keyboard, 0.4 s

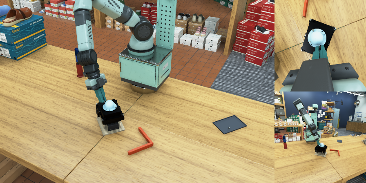R -178 822 1126, 27 94 -22, -64 0 -77, 6. Camera 973, 0 57 82, 100 0 0

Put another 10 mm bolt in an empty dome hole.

> f5 x6
